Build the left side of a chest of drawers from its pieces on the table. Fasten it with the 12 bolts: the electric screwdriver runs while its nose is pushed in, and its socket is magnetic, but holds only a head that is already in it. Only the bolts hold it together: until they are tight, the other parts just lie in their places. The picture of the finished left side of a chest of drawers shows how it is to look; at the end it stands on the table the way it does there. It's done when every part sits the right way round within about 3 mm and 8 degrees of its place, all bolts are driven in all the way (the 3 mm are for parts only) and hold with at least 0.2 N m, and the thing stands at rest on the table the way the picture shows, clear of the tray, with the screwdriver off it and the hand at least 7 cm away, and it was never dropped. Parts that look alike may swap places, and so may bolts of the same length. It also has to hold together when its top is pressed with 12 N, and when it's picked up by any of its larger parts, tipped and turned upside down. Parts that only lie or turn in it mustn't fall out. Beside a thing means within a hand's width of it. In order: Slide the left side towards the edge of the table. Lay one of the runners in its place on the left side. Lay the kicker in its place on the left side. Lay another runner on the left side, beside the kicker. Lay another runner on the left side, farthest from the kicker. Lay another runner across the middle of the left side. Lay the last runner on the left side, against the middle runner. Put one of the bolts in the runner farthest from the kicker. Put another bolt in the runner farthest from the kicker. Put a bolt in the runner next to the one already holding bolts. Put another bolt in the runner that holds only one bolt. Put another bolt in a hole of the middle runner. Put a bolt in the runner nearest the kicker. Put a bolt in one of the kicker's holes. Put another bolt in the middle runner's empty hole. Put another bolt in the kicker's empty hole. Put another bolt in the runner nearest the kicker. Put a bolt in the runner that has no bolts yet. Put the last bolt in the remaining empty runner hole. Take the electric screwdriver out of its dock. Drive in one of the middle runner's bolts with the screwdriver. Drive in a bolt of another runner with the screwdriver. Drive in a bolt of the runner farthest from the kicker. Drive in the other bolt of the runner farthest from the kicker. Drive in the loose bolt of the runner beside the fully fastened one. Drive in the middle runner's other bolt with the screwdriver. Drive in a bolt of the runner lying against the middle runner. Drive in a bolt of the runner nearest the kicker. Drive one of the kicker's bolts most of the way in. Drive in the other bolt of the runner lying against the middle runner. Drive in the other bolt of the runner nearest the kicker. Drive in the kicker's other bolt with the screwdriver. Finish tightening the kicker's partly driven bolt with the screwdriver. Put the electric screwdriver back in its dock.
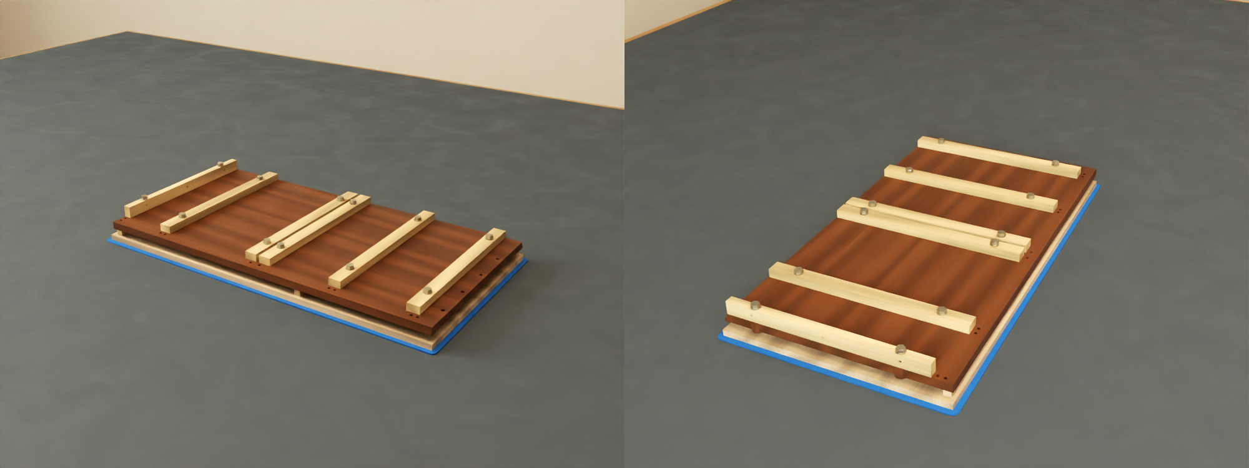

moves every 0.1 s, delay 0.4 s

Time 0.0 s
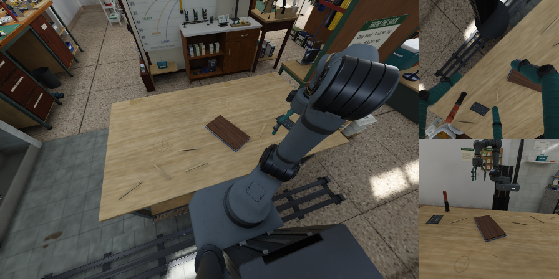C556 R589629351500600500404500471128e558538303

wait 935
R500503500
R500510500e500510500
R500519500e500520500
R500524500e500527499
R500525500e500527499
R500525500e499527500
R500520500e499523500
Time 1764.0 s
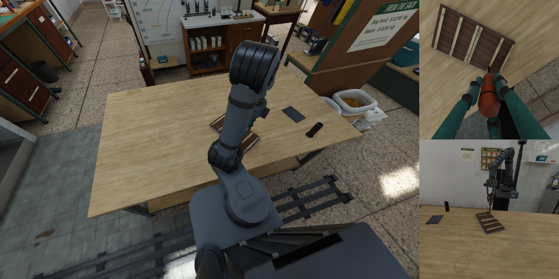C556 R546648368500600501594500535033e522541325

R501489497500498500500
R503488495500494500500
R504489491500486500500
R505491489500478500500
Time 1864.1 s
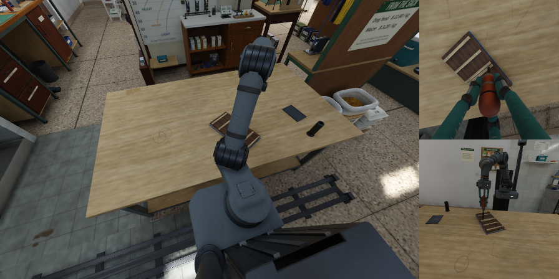C556 R551645404501600501570498572033e531552351

R499505499
hold
hold
R499505499
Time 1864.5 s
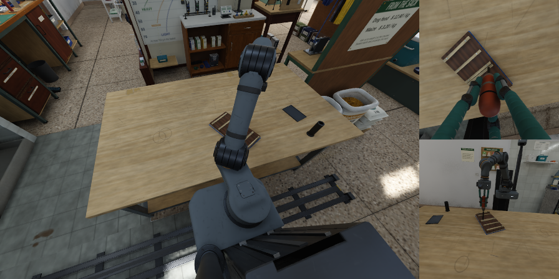C556 R551645404501600501570498572033e531552351

hold
R499505499
hold
hold
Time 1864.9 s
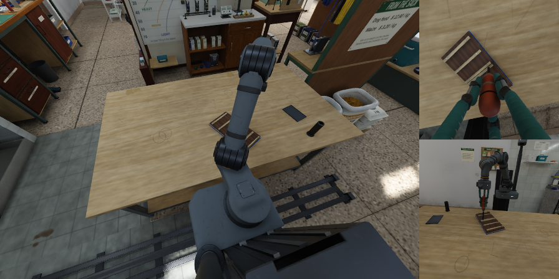C556 R551645404501600501570498572033e531552351

R499505499
hold
R499505499
hold
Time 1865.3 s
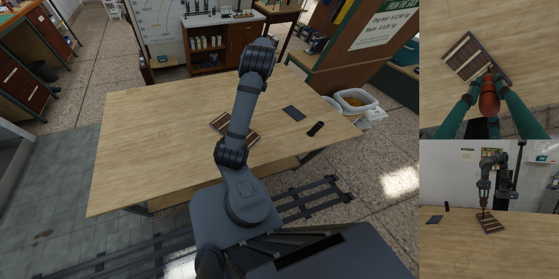C556 R551646404501600501570498572033e531552351

hold
hold
hold
hold
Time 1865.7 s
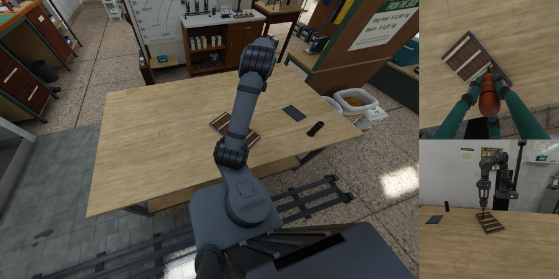C556 R551646404501600501570498572033e531552351

hold
hold
hold
hold
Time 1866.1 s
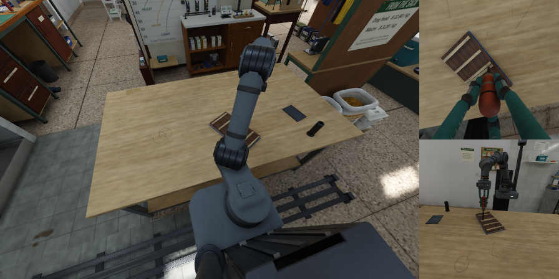C556 R551646404501600501570498572033e531552351

hold
hold
hold
hold
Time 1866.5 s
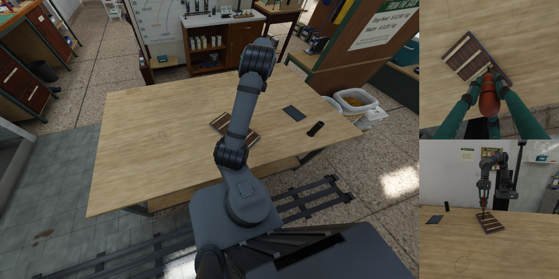C556 R551646404501600501570498572033e531552351

hold
hold
hold
hold
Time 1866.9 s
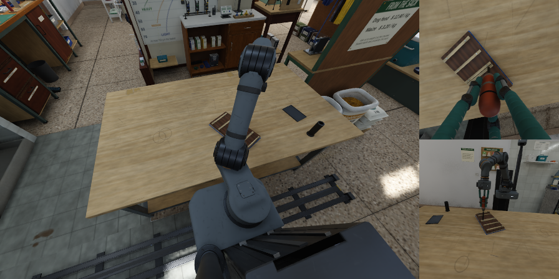C556 R551646404501600501570498572033e531552351

hold
hold
hold
hold
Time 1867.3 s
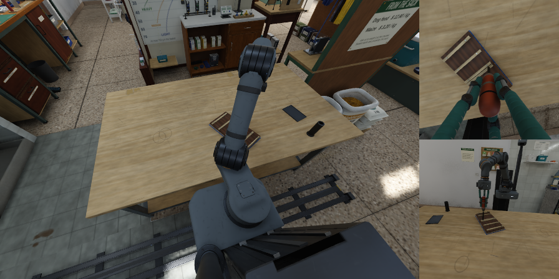C556 R551646404501600501569498572033e531552351

hold
hold
hold
hold
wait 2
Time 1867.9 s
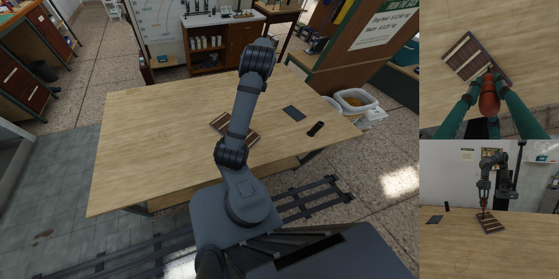C556 R551646404501600501569498572033e531552351

R499505499
hold
hold
R499505499
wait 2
R499505499
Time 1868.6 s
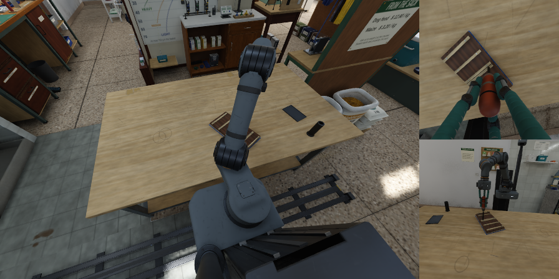C556 R551646404501600501569498572033e531552351

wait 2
R499506499
hold
R499505499
hold
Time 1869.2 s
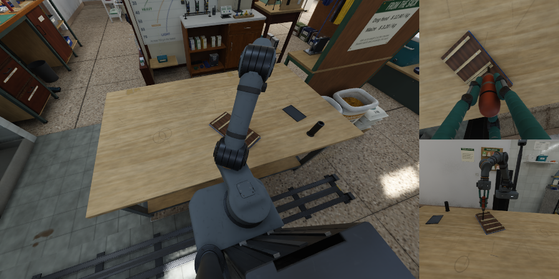C556 R551646404501600501569498572033e531552351

hold
hold
hold
hold
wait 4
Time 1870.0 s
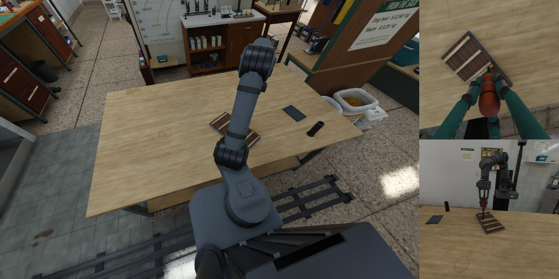C556 R551646404501600501569498572033e531552351

hold
hold
hold
hold
hold
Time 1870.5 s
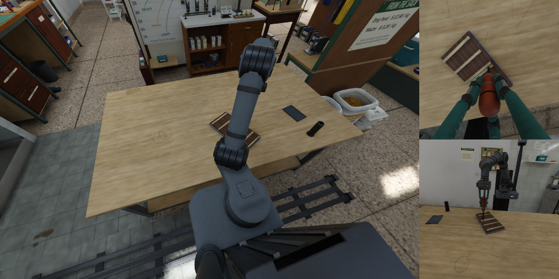C556 R551646404501600501570498572033e531552351

hold
hold
hold
hold
hold
